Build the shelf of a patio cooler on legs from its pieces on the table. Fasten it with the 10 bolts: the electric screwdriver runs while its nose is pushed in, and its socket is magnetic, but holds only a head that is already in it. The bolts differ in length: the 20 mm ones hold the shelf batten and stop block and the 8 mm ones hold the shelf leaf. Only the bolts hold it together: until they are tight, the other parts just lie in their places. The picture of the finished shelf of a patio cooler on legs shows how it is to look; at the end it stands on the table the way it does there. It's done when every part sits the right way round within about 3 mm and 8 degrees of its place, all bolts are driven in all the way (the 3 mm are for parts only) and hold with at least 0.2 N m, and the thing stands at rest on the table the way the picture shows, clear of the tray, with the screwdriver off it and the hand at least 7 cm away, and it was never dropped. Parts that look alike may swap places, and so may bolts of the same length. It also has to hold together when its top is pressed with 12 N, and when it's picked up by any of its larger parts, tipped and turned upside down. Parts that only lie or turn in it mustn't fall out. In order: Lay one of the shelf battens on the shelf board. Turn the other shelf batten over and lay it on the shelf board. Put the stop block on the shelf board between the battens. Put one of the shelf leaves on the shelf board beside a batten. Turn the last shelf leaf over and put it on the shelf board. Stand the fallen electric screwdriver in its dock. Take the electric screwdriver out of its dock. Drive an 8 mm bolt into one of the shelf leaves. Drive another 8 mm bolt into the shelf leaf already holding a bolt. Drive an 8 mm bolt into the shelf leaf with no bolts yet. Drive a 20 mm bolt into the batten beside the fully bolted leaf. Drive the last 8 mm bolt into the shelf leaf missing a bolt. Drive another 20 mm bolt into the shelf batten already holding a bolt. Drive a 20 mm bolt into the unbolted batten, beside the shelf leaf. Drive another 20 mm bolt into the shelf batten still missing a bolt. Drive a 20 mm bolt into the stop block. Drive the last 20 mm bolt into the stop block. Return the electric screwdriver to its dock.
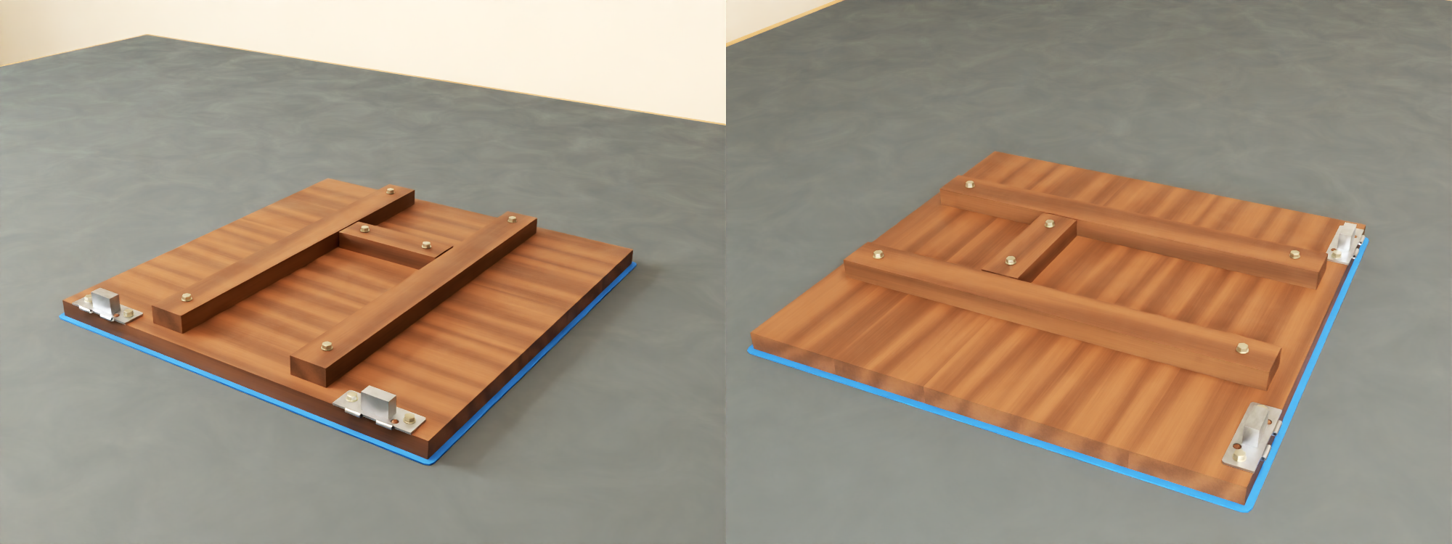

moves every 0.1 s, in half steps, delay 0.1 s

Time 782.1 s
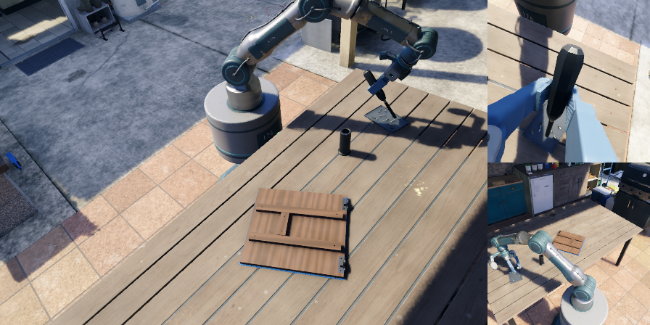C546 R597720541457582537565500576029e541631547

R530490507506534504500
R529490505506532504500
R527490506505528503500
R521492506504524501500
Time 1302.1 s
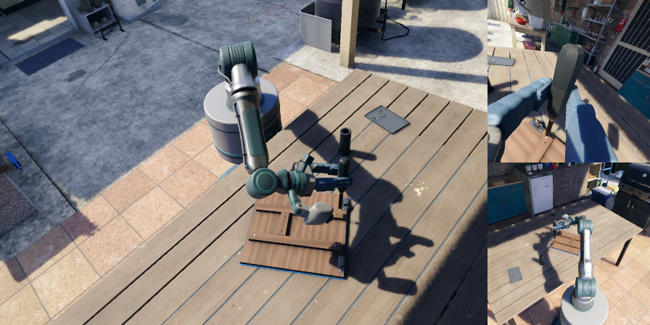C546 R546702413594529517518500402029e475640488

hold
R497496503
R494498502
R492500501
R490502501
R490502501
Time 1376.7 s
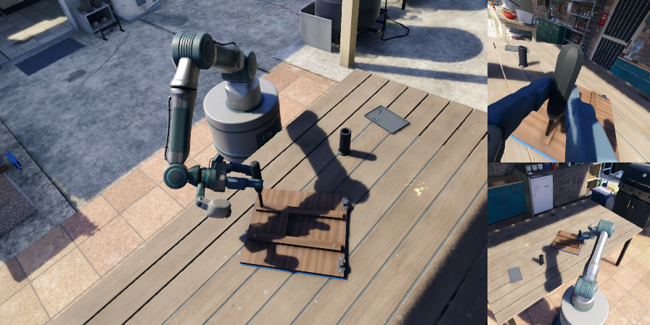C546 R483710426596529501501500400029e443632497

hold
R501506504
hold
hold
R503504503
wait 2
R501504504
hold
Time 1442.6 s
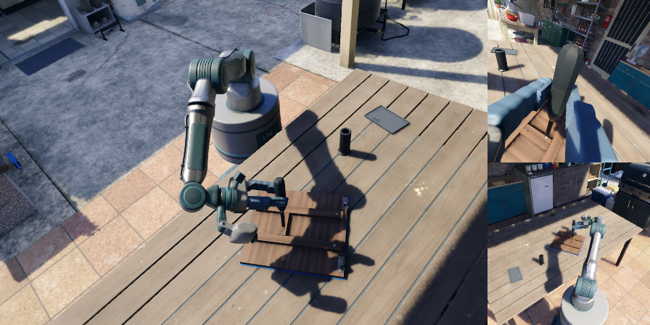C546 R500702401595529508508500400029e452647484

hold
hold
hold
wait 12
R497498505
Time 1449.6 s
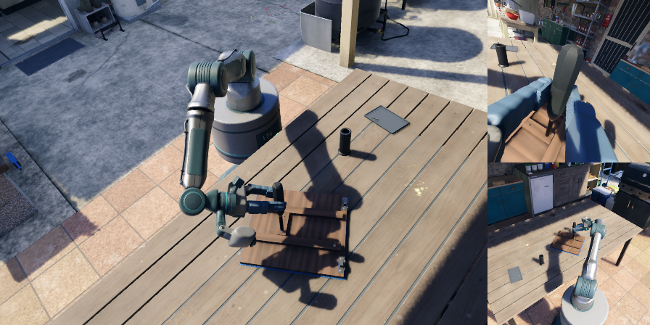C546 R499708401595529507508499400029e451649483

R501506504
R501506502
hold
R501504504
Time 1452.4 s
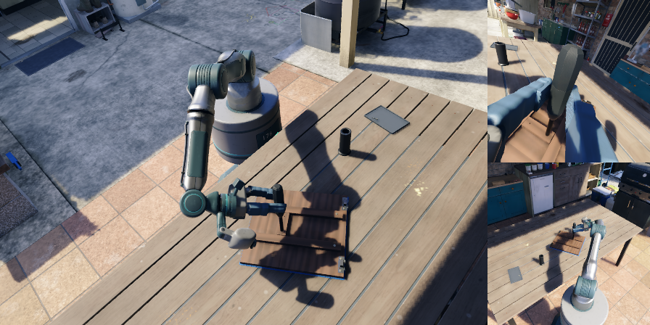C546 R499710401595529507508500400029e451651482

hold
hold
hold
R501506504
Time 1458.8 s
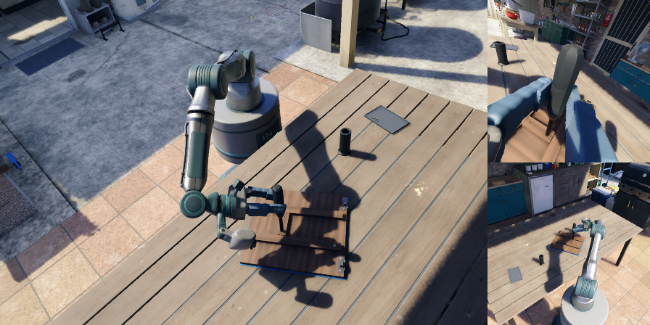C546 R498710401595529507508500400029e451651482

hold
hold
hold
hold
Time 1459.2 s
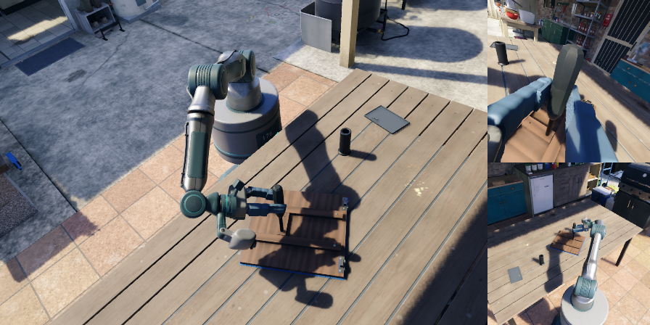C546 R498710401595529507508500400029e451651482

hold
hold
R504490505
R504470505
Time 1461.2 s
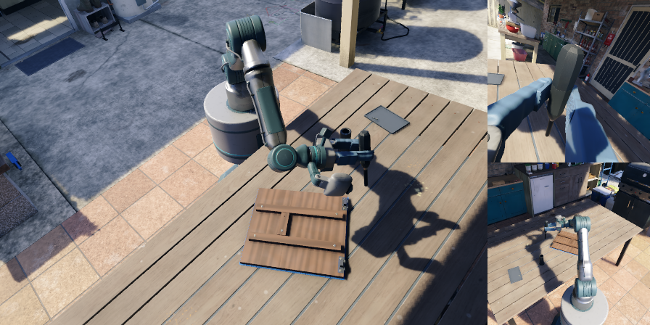C546 R566693429598518510512494401029e483628499

R576492575
R576496580
R573494583500498500500
R569494586501496502500
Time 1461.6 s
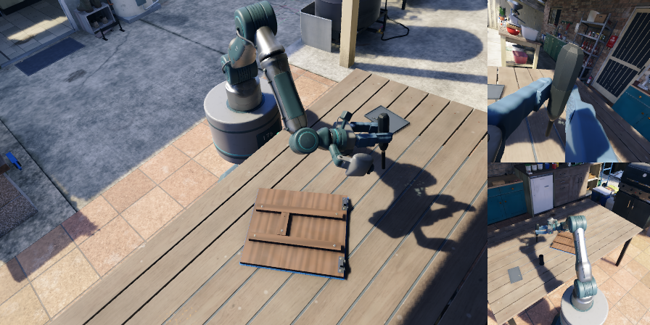C546 R582693445598517511512494401029e491622507

R564494588
R561496591503498503500
R556500597
R551504601501498504500
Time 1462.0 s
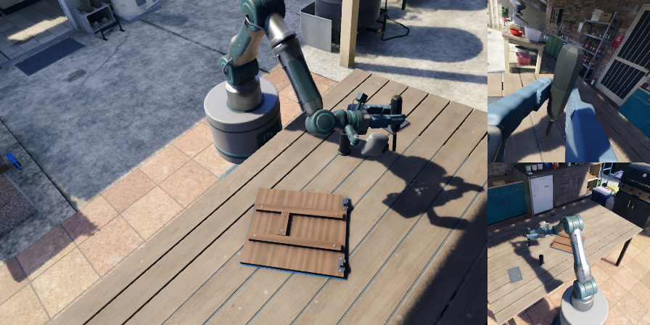C546 R596692463597519512514496401029e497617516

R546506603500498506500
R537508604501498508500
R530510606503496508500
R526514607503496508500
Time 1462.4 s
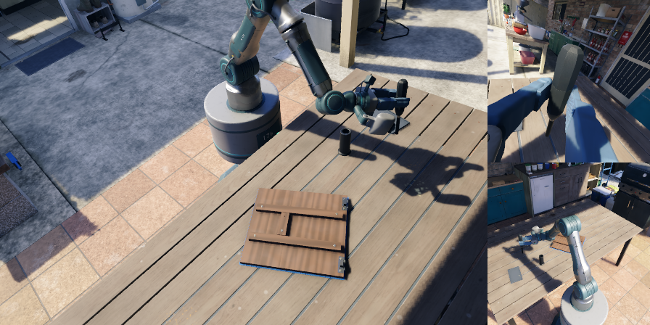C546 R605694484596523513514497401029e501612527

R518518608503496508500
R509518609503496509500
R501520608499496511500
R496524607498496511500
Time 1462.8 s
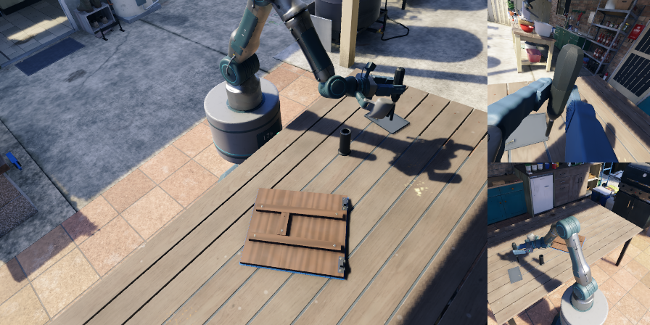C546 R609699507594529515516499401029e503608537

R496530594499496509500
R499536577501496508500
R502538548
R502536525
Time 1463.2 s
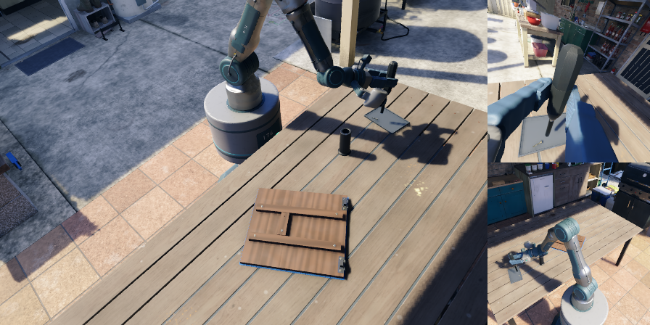C546 R609706525592535517518499402029e504605545

R501522510
hold
hold
hold
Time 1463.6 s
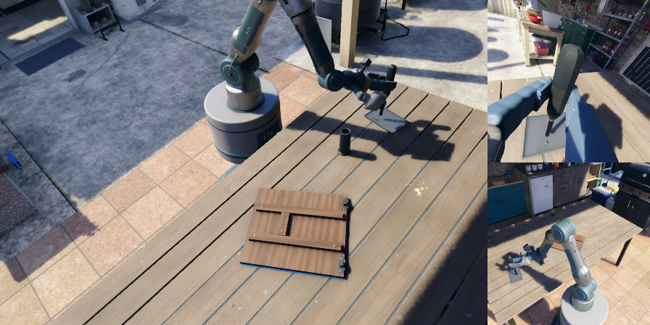C546 R609711527592536517519500402029e508607544

R497496499
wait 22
R496498501
R491502499
R484504497
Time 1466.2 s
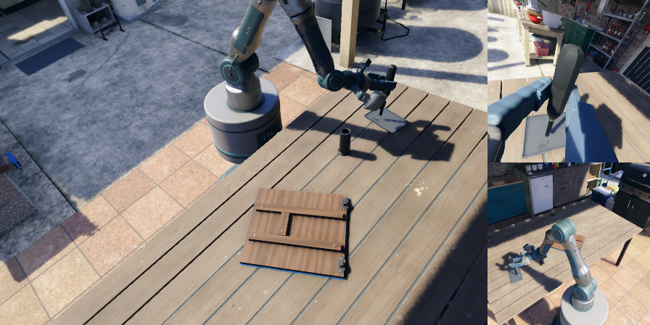C546 R609711527592536517519499402029e508607544

R482506496
R482506496
R489504498
hold
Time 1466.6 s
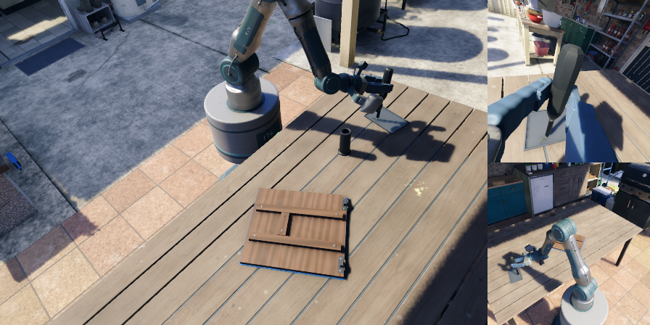C546 R606713526592535517519499402029e507608543

hold
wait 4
R496498501
R496500501
R496502501
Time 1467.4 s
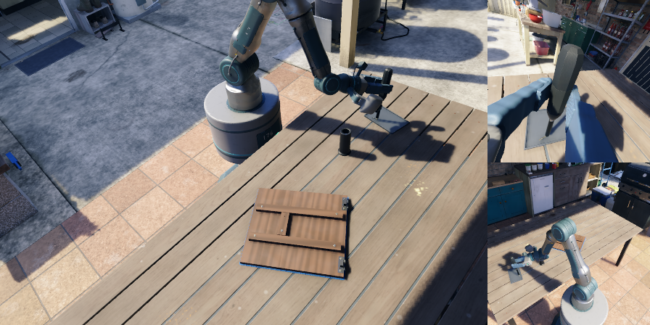C546 R606713526592536517519499402029e507608543

R498502501
R498500501
R498500501
R497500499
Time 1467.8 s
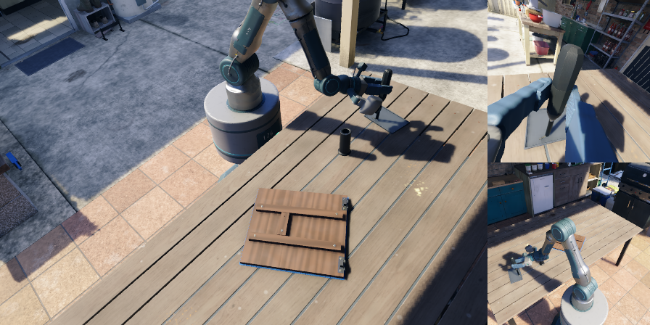C546 R606714526592536517519499402029e508608542

R497502499
R498496501
hold
hold
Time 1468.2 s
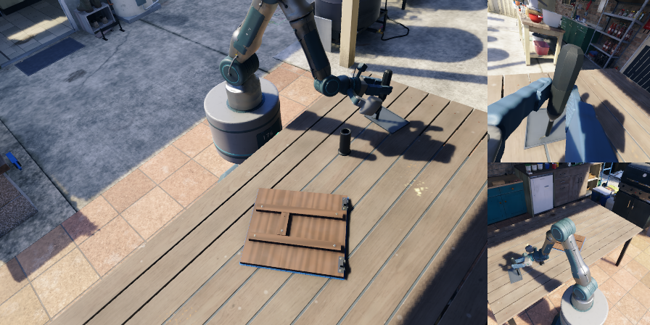C546 R606714526592536517519500402029e509609542

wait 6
R496496499
R496498501
R497498503
R498498507
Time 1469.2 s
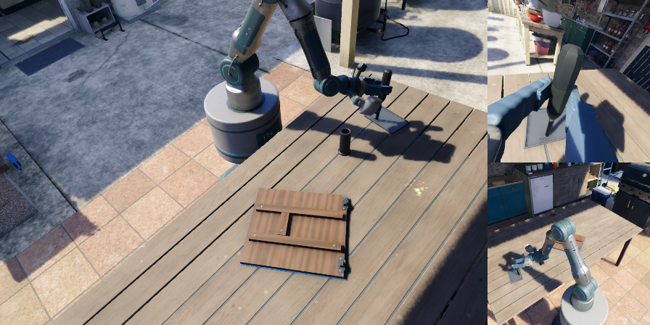C546 R606714526592536517519499402029e508609542

R499498509
R501498510
R501498508
R501498508
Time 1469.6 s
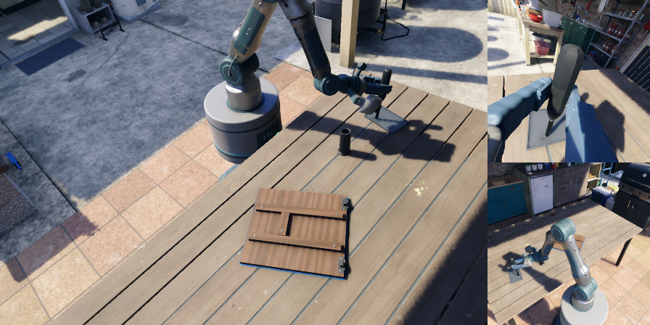C546 R606714527592536517519499402029e509608543

R498494507
R497486505
R499478503
R501478502501500502500
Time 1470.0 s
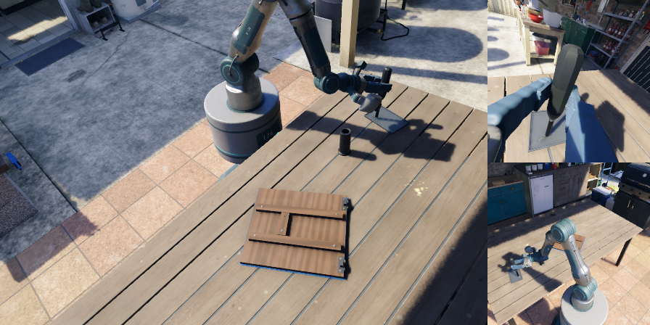C546 R606713528592536517519500402029e508608544

R504482501499498504500
R513490502498494511500
R522498501496492518500
R530504500494490527500
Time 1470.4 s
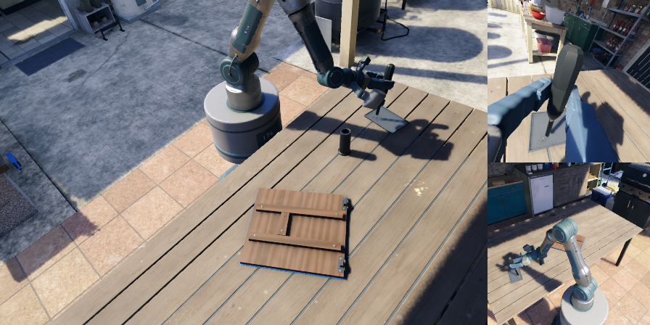C546 R608711529589541519521500402029e506606546

R535506499491490530500
R535508497491490529500
R529508499492492526500
R520506497494494519500
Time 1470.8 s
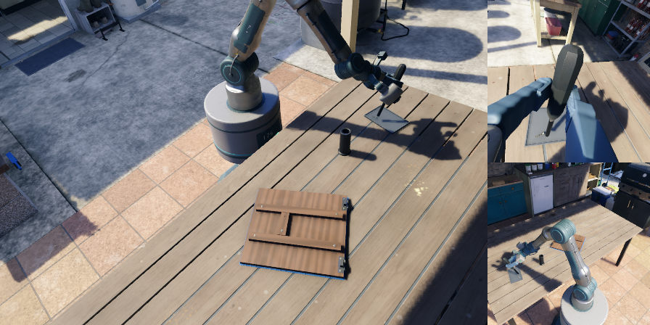C546 R616714529577560523529500404029e508607548

R514502497496496512500
R506500498498498507500
hold
hold
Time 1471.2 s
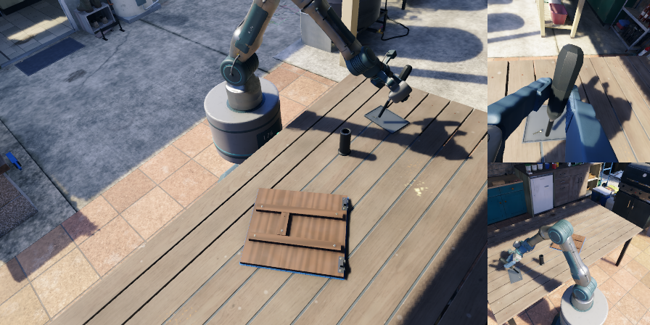C546 R619715528570567523532500405029e511608548

hold
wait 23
R496496501
R492498503
R491500505
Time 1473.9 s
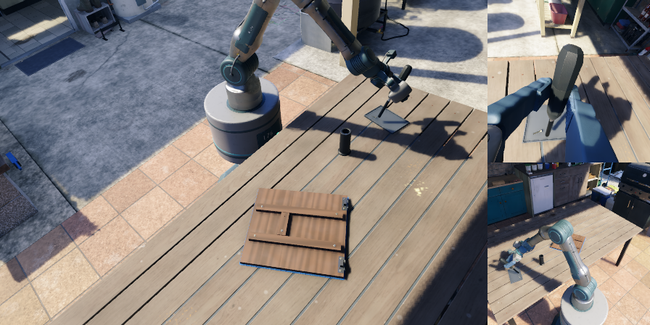C546 R619715528570567523532500405029e511608548

R489500506
R490500508
R490502508
R492504507
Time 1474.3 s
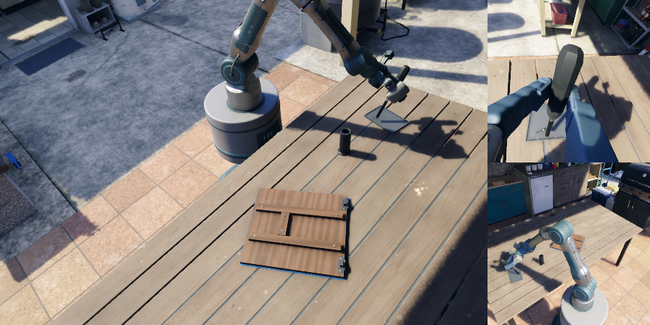C546 R617716530571567523532500405029e510608548

R491504505
R492506503
R496506499
R497508499
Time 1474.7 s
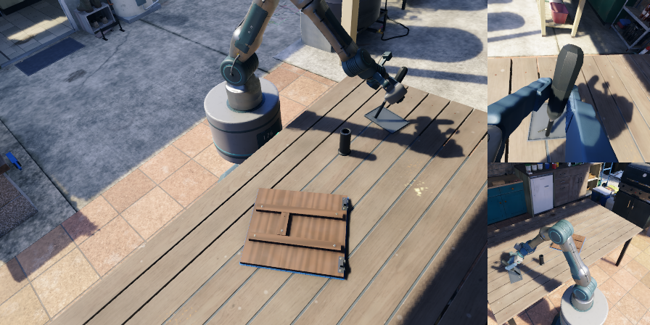C546 R616718530571567523532500405029e511608548

R498506501
R496502501
R496500501
R496500501
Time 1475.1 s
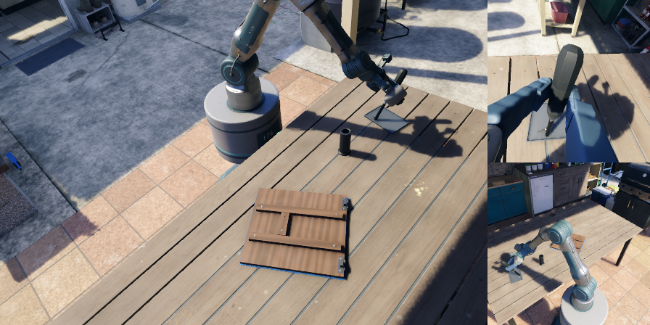C546 R616720530571567523532500405029e512609548

R498496501
hold
hold
R496496499
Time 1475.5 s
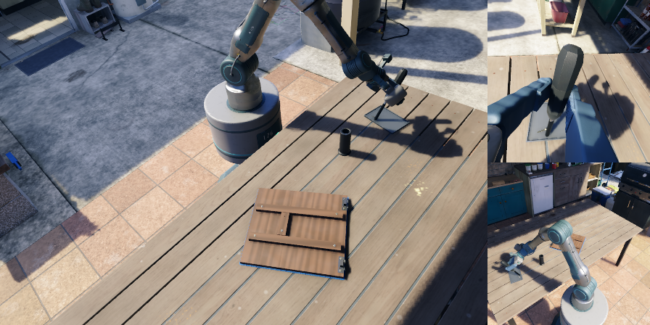C546 R616720530570567523532500405029e512609548

hold
hold
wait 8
R501494504
R504494507
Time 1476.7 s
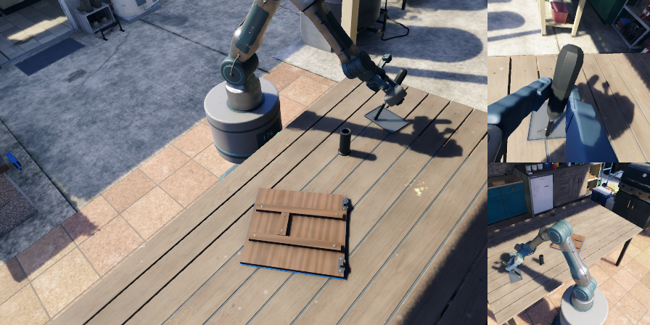C546 R616720530570567523532500405029e512609548

R508494510
R508494510
R505494509
R505496509
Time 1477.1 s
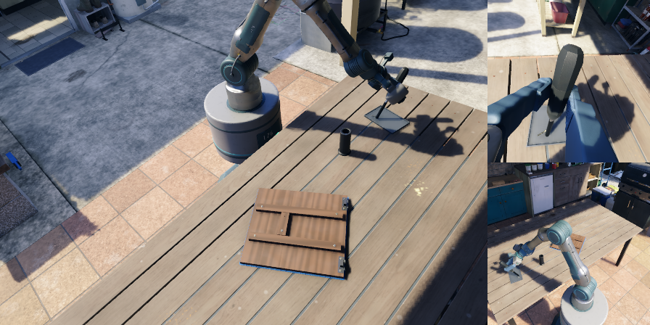C546 R618720532570567523532500405029e513609548

R504496511
R504496511
R501496508
R500496506
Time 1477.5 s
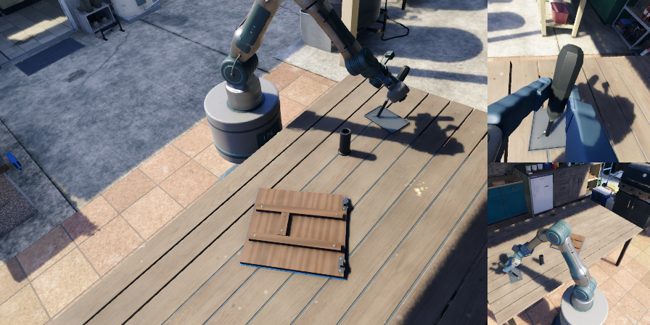C546 R620720535570567523532500405029e513609549

R500496506
R500496506
R497496505
R497494505
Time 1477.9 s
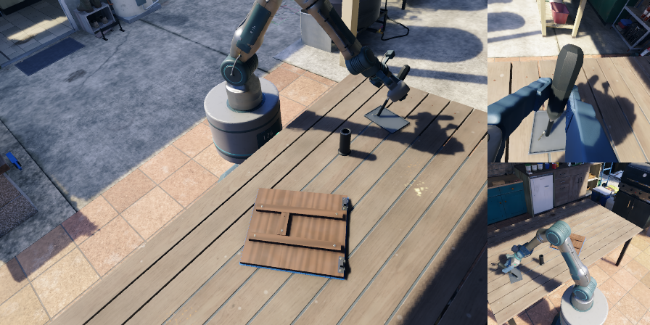C546 R620720536570567523532500405029e514609550

hold
R499492503
R500486500
R501478497501502502500
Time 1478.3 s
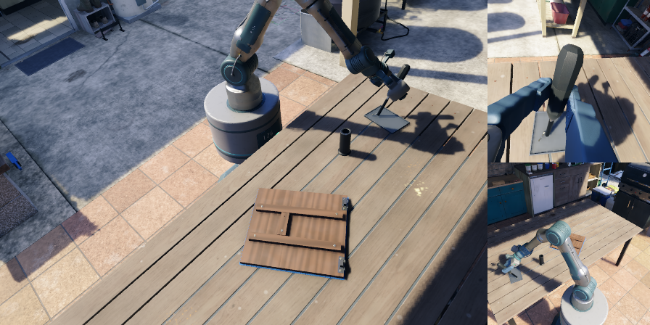C546 R621719536570567523532500405029e514609550

R504482494498506507500
R513496494497512510500
R525508492496518514500
R532514489496522520500
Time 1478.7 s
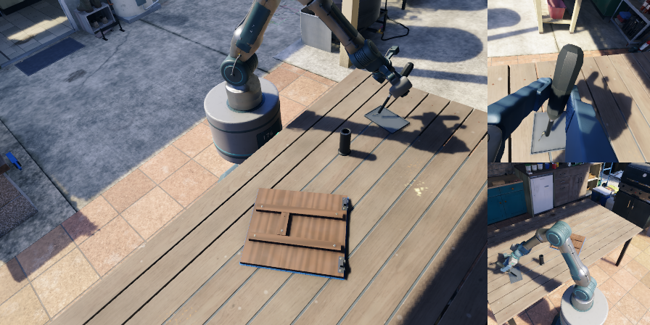C546 R623718535568571518526500403029e513608552

R536512488495524523500
R535514486495524523500
R532512487498524520500
R528512488499522517500
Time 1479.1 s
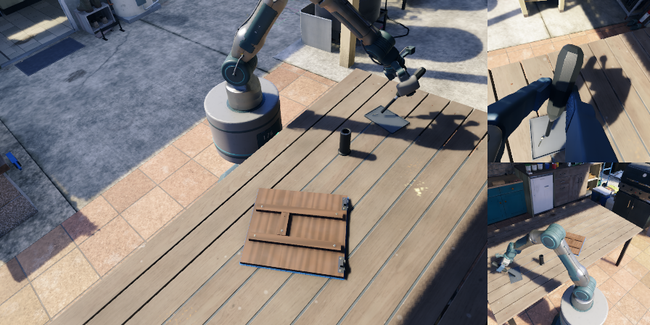C546 R631722533557582506510500401029e520612554

R522510490499520515500
R516508492500514513500
R507502496500508506500
hold
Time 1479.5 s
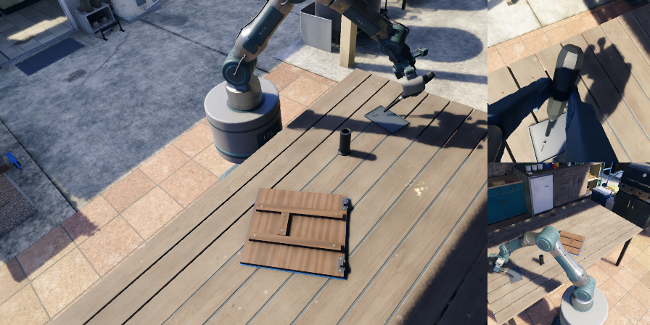C546 R636725531548588499498500400029e527616555

hold
hold
R498496501
hold
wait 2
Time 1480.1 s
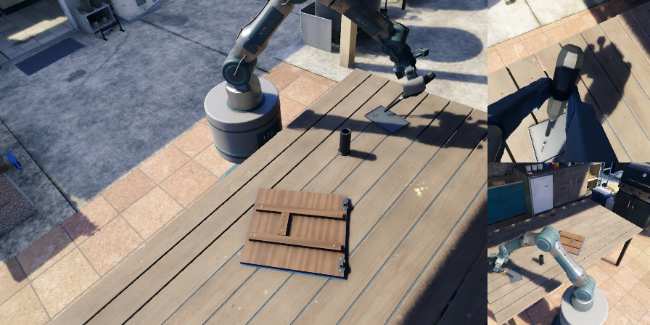C546 R636725531548587499497500400029e527617555

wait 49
R500500500500500506500
R502508499500500513500
R508520499501500521500
R510528499501500527500
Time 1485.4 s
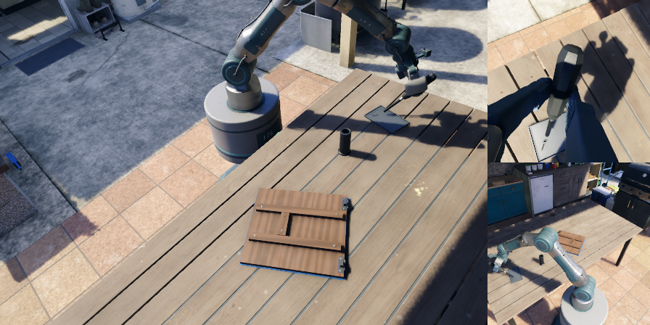C546 R637727531543590499498500400029e529618554

R511532501500500532500
R507534502501500534500
R503532501502500531500
R500526500500500525500
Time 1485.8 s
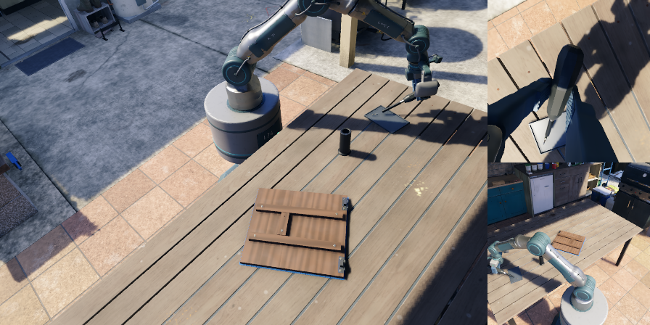C546 R639734531521598499498500400029e540629553

R496520499499500517500
R494516502501500510500
R494510500
R496500499501500502500
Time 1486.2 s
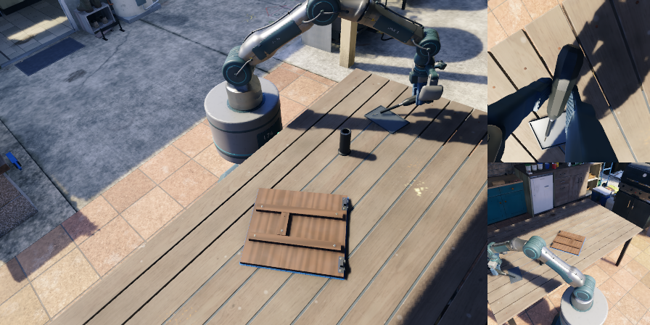C546 R639740531509600500498500400029e547637553

hold
hold
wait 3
R498496501
R498498501
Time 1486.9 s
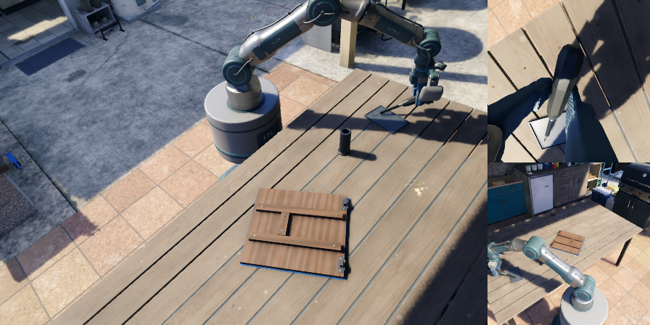C546 R639740531509600500498500400029e547638553

R498500501
R496500501
R496500501
R496500501
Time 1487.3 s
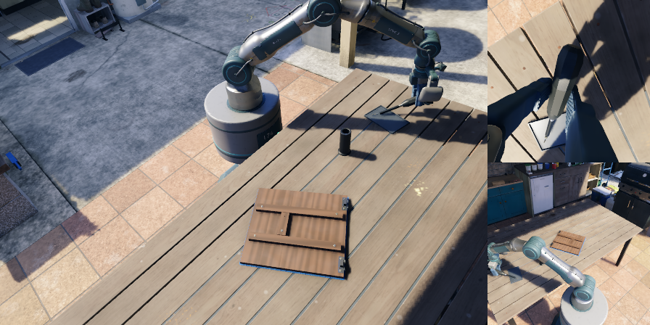C546 R639741531508600500498500400029e548638552

R498502501
R498494501500500500500
R498494501499500498500
hold
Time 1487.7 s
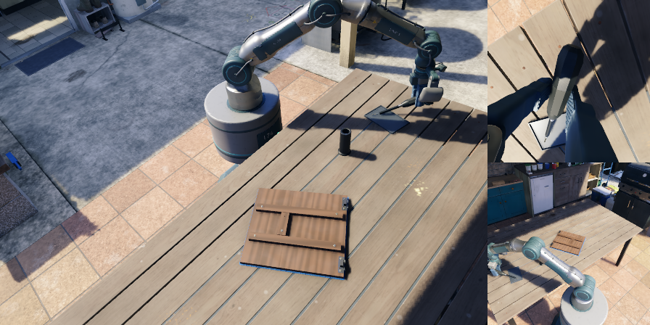C546 R639741531507600500498500400029e549639552

hold
hold
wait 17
R497494499501500497500
R494496500499500498500
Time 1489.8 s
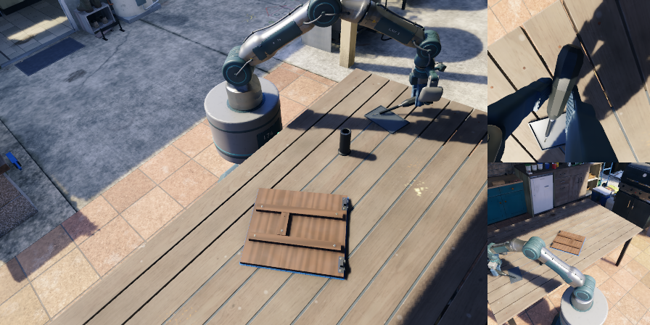C546 R639741531508600500498500400029e548639553

R490496501
R486498503500500500500
R484496501
R483496499
